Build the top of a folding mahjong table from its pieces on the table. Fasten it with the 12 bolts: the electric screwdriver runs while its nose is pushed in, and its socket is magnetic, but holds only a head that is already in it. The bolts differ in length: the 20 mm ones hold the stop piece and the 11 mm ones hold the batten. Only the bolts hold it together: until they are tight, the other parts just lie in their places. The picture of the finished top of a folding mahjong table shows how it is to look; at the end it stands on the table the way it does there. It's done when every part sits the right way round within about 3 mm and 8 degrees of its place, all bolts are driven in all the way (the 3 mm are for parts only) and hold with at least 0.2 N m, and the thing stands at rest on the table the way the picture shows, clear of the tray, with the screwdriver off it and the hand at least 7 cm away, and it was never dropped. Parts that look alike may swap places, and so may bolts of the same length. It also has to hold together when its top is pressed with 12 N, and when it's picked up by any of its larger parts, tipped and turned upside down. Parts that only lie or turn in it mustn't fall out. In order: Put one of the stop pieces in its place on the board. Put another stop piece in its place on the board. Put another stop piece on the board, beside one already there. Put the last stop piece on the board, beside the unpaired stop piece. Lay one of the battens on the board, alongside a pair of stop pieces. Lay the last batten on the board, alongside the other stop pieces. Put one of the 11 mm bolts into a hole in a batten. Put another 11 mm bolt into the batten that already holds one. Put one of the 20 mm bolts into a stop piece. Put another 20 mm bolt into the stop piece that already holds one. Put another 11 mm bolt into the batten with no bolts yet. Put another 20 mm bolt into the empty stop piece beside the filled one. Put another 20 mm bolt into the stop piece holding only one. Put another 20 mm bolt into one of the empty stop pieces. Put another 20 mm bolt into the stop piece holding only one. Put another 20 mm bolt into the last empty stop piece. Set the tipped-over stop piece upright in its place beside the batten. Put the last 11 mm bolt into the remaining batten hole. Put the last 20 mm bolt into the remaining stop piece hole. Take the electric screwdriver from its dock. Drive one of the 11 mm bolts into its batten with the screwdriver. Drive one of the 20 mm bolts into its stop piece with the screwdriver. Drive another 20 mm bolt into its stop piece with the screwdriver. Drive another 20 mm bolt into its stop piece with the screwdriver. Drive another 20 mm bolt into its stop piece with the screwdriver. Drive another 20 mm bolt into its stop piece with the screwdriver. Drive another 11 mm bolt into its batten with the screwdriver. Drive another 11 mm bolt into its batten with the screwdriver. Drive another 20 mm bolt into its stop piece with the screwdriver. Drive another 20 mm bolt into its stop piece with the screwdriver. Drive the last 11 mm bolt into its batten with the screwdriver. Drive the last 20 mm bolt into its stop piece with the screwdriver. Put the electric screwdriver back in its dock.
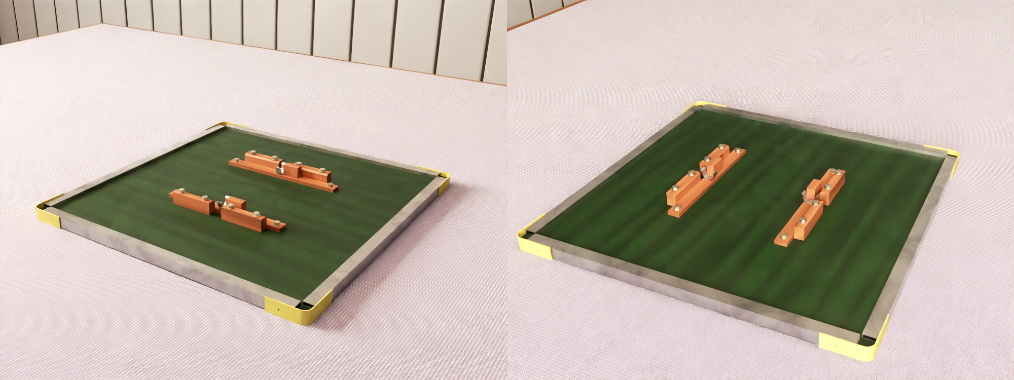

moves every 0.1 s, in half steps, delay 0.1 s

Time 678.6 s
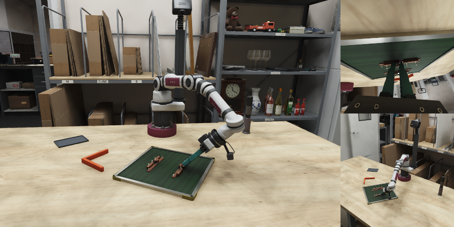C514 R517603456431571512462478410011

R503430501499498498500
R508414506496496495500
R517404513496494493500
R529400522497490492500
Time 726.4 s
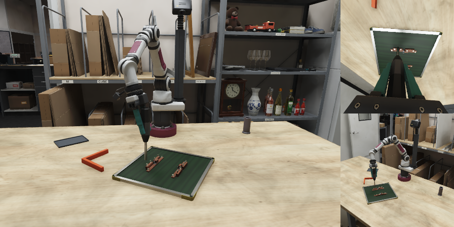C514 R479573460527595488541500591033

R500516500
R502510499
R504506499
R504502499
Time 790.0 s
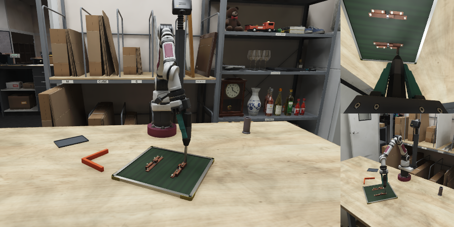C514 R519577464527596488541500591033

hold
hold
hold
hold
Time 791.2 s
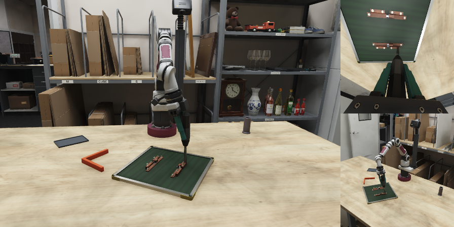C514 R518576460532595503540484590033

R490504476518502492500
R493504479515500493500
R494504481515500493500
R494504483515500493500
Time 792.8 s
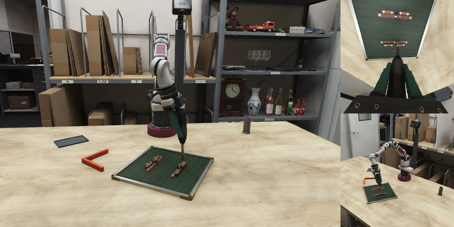C514 R514569450533594502540484590032

R499496496479500507500
R499496498487500504500
hold
hold
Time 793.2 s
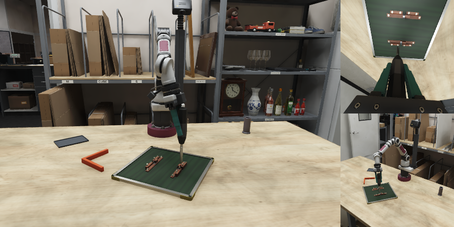C514 R514569449527595487541500591033

hold
hold
hold
hold
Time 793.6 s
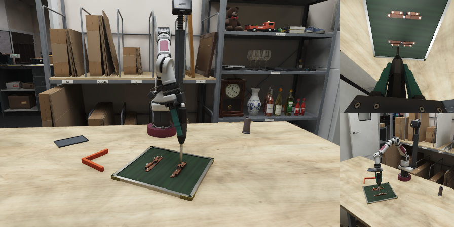C514 R514569449527595487541501591033

hold
hold
hold
hold
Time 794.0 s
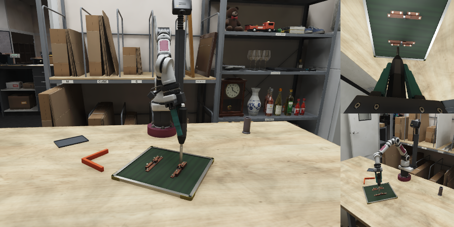C514 R514569449527595487541501591033

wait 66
R498504501
R494510502503500501500
R494512502
R498512501
R500512500
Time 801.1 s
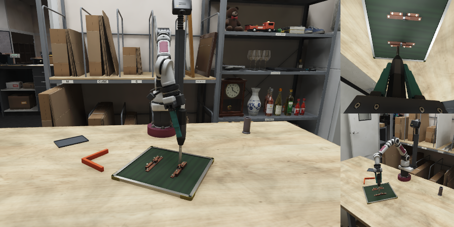C514 R513571450527596488541500591033

R500512500
R500508500
R500504500
R500502500
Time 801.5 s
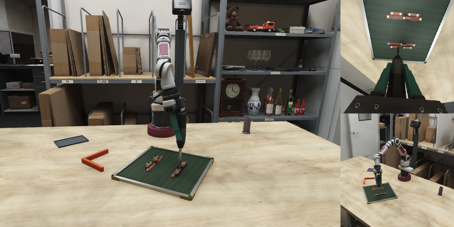C514 R513574450527596488541500591033

R500506500
hold
R500508500
hold
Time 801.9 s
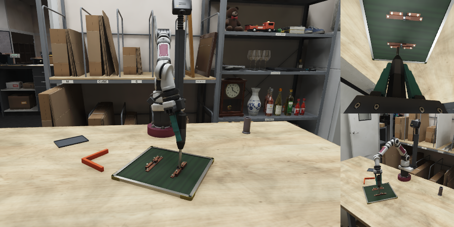C514 R513574450527596488541500591033

R498504501
R501506502
hold
hold
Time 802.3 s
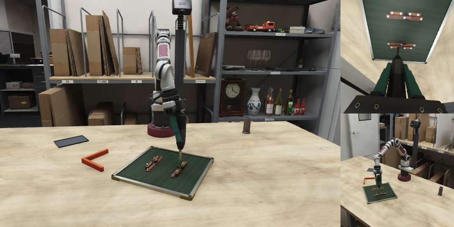C514 R513575450527596488541500591033

R500504500
hold
hold
R500506500
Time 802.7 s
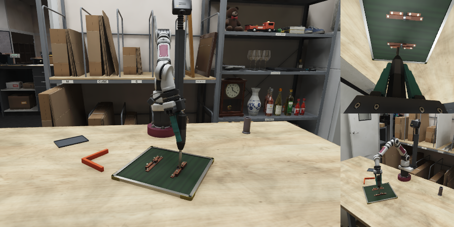C514 R513575450527596488541500591033

hold
hold
hold
hold
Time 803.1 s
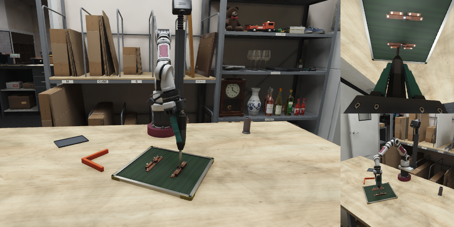C514 R513575450527596488541500591033

hold
R501506502
hold
hold
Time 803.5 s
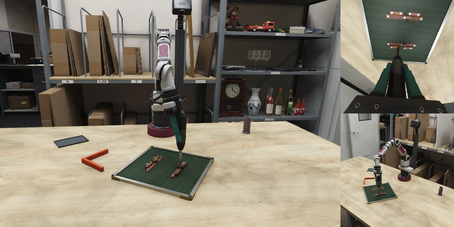C514 R513575450527596488541500591033

hold
hold
R500506500
hold
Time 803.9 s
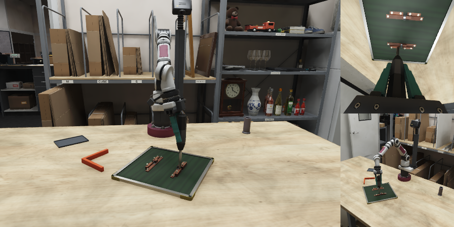C514 R513575450527596488541500591033

hold
hold
hold
hold
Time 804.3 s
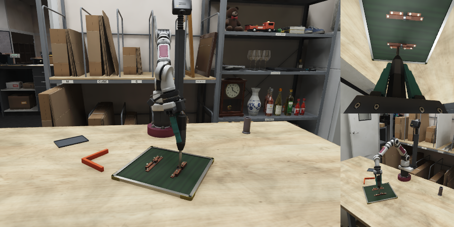C514 R513576450527596488541500591033

R500506500
hold
hold
hold
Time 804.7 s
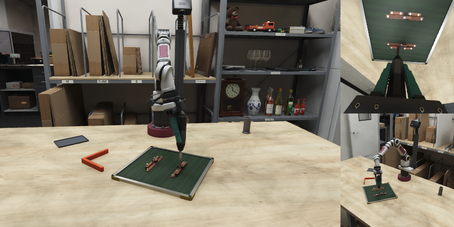C514 R513576450527596488541500591033

R501506502
hold
hold
hold
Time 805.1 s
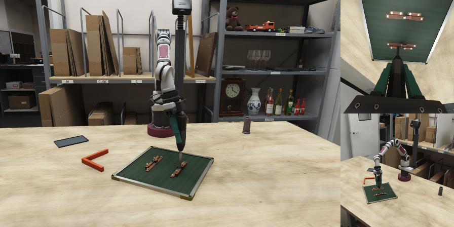C514 R513576450527596488541500591033

hold
R500506500
hold
hold
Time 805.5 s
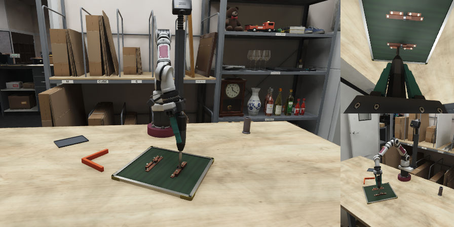C514 R513576450527596488541500591033

hold
hold
hold
R500506500
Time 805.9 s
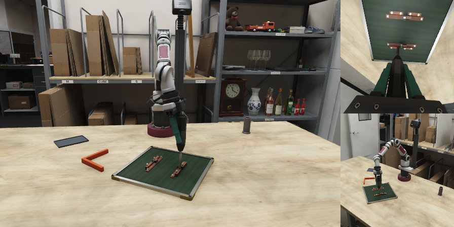C514 R513576450527596488541500591033

hold
hold
hold
R501506502
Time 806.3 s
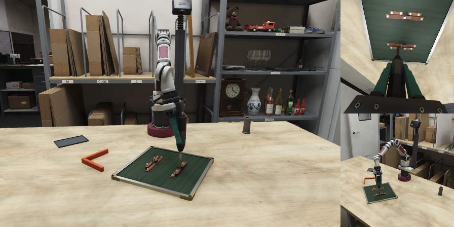C514 R513576450527596488541500591033

hold
hold
hold
R500506500
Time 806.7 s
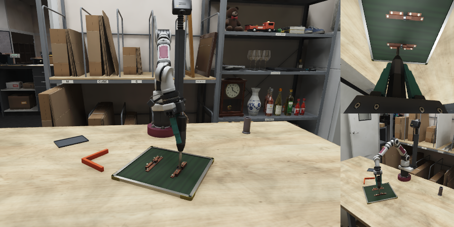C514 R513577450527596488541500591033

hold
hold
hold
hold
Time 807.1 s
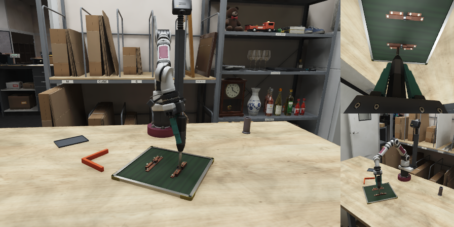C514 R513577450527596488541500591033

R500506500
hold
hold
hold
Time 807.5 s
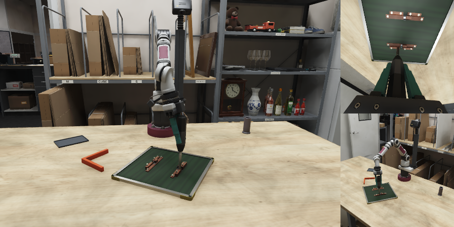C514 R513577450527596488541500591033

hold
hold
hold
hold
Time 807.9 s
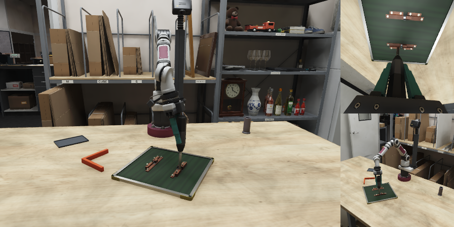C514 R513577450527596488541500591033

hold
R504498499501500504500
R509492497503500508500
R517496494505500515500
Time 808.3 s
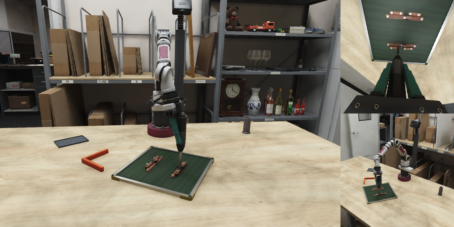C514 R513576449526596489541500591033

R523498492506500519500
R527500491507500521500
R530500488507500521500
R528502489507500521500
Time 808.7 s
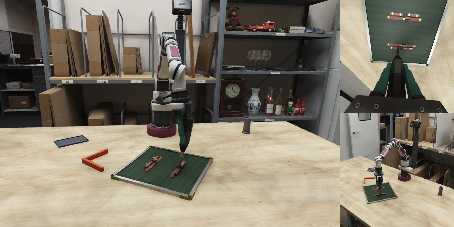C514 R517576448511599495541500591033

R523502488506500517500
R518502492505500515500
R518502492504500513500
R516502492505498515500
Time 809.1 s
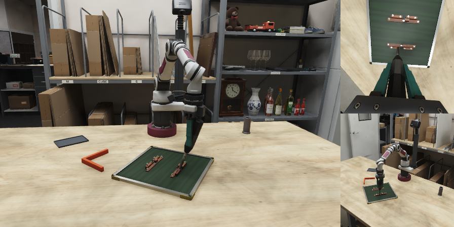C514 R522578446497600501541501591033

R516502492505500515500
R511500496503500509500
R504496499
R498482501
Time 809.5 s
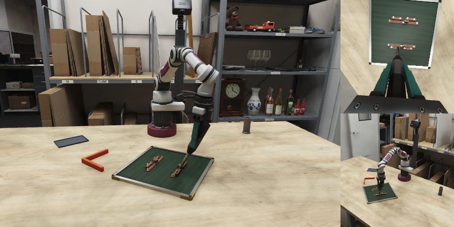C514 R525578445487599504541501591033

R494470500499500496500
R484466497494500487500
R473466494490500476500
R466470494490500470500
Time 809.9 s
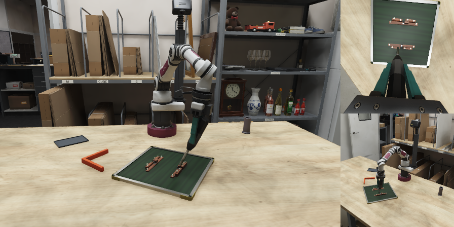C514 R524574445491600502541502591033

R462478494489500468500
R462486494487500468500
R462490494488500470500
R466492494490500476500
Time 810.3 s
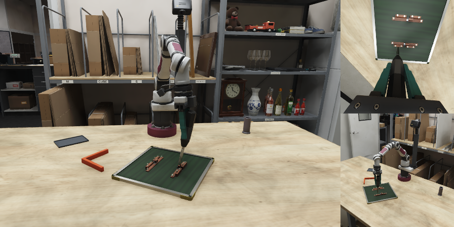C514 R516570444513599494541500591033

R475494494494500481500
R486498496496500489500
hold
R498498501
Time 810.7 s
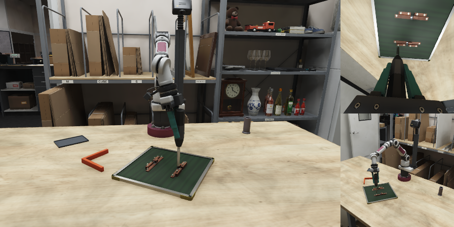C514 R511569443528595488541499591033

hold
hold
hold
hold
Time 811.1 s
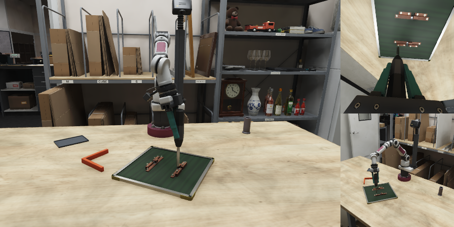C514 R511569443528595488541500591033

hold
hold
hold
hold
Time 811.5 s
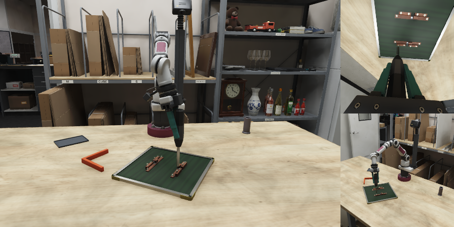C514 R511569443528595488541500591033

hold
hold
hold
hold
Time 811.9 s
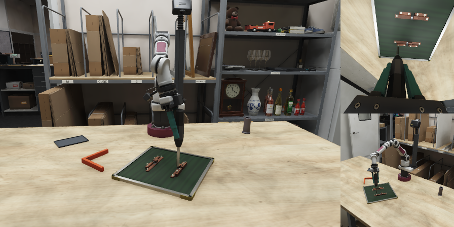C514 R511569443527595488541500591033

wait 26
R499504503501500502500
R497510505
R497514503
R498514501500502500500
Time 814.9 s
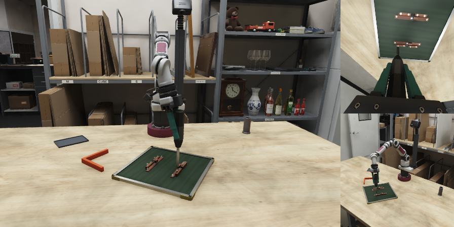C514 R511570443527596488541500591033

R500512500
R500508500
R500506500
R500506500
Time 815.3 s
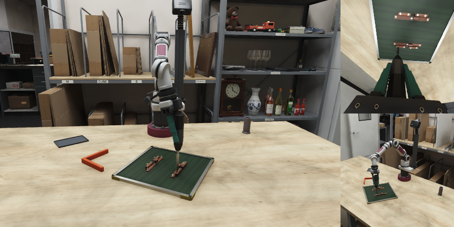C514 R511573443526596488542500591033

R500504500
R500504500
hold
R501506502
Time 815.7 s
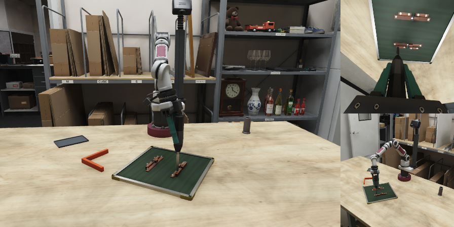C514 R511574443527596488542500591033

R501506502
R501508502
hold
hold
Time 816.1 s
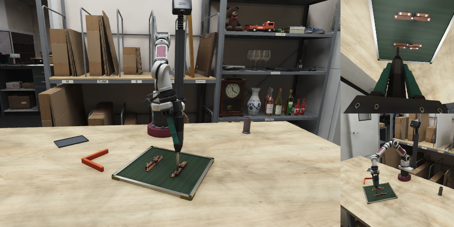C514 R511574443527596488542500591033

R500506500
hold
R500506500
hold
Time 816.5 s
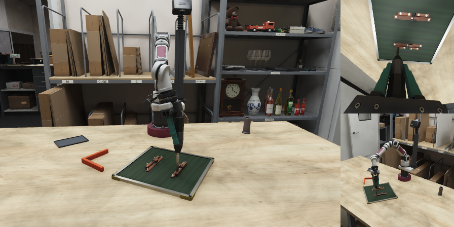C514 R511575443526596488542500591033

hold
hold
hold
hold
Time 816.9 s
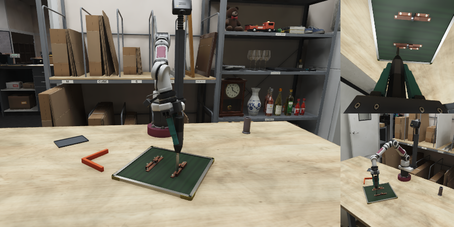C514 R511575443527596488542500591033

R501506502
hold
hold
hold
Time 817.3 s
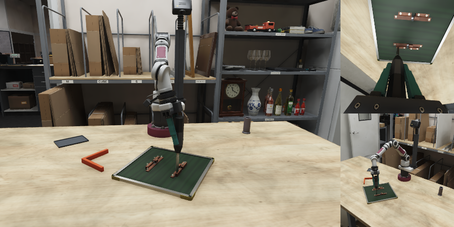C514 R511575443526596488542500591033

hold
R500506500
hold
R500506500500500500500
